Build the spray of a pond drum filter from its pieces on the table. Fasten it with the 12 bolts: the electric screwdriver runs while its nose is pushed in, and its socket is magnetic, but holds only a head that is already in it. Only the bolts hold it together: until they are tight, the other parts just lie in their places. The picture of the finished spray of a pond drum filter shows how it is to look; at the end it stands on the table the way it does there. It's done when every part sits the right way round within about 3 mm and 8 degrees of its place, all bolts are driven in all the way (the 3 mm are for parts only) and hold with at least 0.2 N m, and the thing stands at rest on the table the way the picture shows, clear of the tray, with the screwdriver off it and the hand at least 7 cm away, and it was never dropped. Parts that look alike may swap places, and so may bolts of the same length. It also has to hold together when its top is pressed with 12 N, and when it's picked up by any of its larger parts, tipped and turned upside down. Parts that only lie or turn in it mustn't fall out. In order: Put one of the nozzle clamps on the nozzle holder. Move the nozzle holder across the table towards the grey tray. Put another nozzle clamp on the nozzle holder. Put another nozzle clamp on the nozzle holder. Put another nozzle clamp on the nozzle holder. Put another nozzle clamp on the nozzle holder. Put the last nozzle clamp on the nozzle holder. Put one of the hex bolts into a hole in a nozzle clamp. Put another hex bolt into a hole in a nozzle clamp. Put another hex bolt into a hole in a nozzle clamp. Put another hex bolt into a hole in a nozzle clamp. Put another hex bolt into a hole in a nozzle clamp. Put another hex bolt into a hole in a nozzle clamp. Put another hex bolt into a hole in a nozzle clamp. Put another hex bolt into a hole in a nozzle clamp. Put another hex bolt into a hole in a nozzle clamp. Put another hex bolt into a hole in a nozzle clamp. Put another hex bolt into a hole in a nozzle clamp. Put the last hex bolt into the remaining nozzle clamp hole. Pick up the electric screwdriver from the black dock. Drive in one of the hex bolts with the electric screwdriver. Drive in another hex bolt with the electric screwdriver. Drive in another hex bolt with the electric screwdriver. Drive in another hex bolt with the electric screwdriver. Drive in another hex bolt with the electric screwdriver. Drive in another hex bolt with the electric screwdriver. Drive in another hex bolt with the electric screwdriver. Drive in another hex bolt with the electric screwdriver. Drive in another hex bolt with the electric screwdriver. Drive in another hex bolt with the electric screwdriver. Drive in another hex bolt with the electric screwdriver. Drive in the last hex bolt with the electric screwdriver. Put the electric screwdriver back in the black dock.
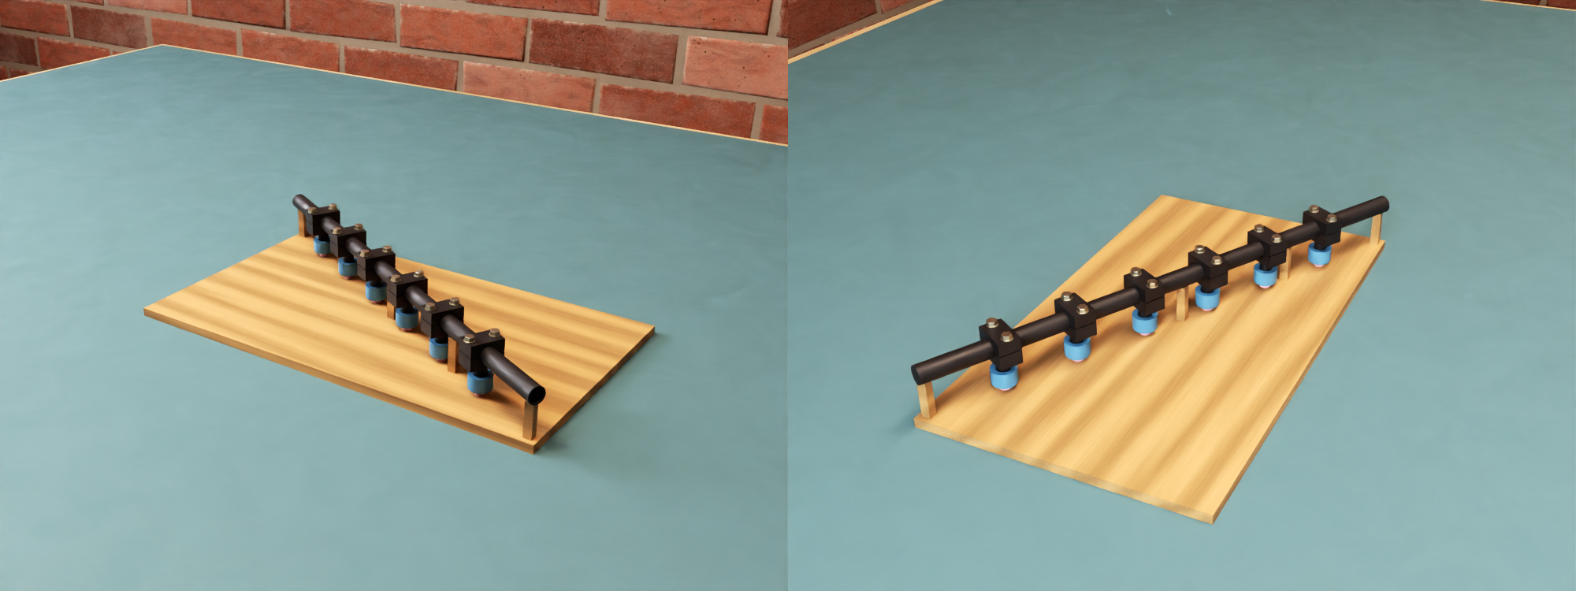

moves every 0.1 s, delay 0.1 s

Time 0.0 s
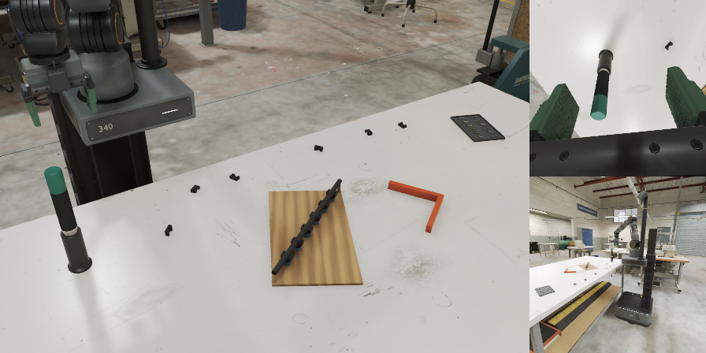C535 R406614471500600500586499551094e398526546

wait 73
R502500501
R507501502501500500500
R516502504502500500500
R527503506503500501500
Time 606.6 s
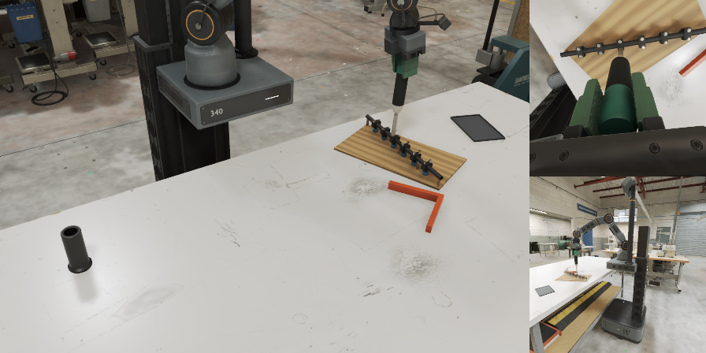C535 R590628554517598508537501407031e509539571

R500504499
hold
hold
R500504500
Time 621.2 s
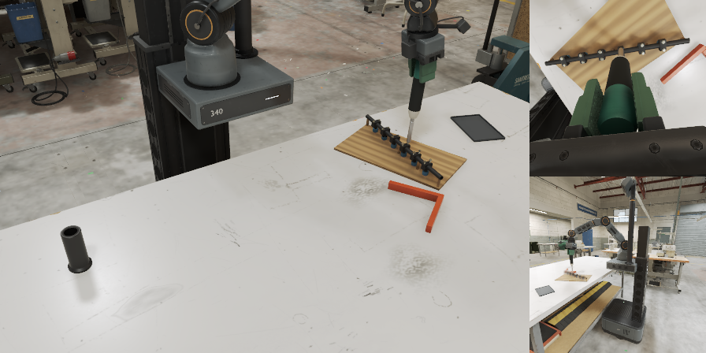C535 R598627544517598507538500407031e515545566

R501504501
hold
hold
hold
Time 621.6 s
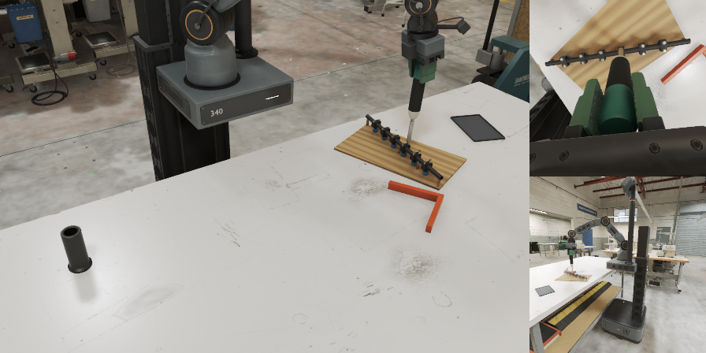C535 R598627544517598507538500407031e515545567

hold
hold
R500503500
R500504500
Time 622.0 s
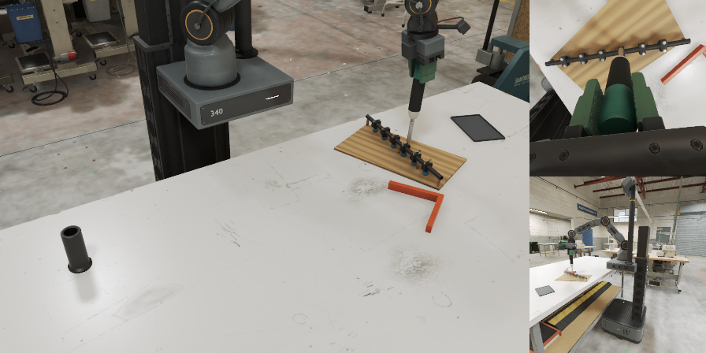C535 R598627545517598507538500407031e515545567

hold
R500504500
R500505500
hold
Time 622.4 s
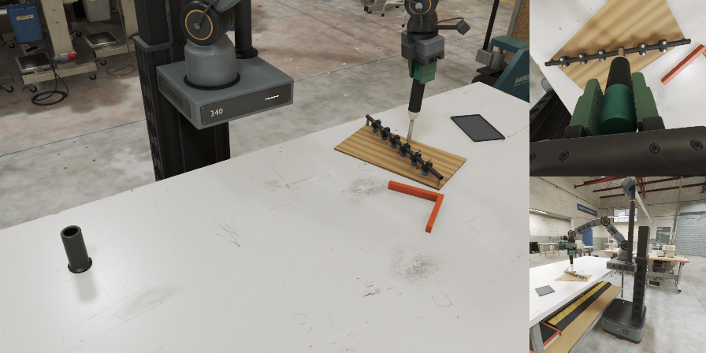C535 R598627545517598507538500407031e515545567

hold
hold
hold
R500504500
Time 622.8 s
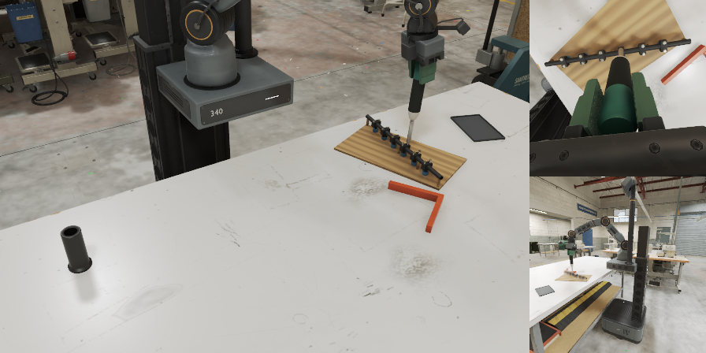C535 R598628544517598507538500407031e515545567

hold
hold
hold
R500504500
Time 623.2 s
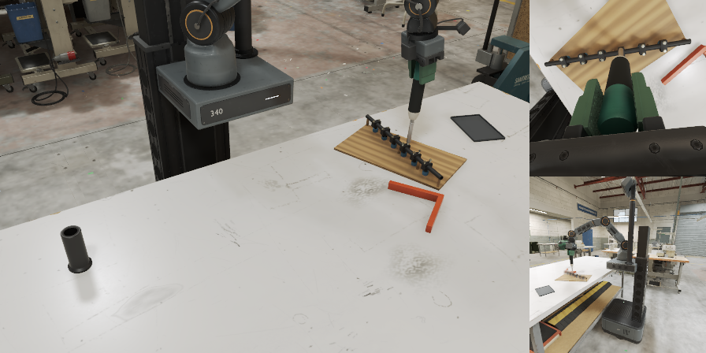C535 R598628544517598507538500407031e515545566

hold
R500505500
hold
hold
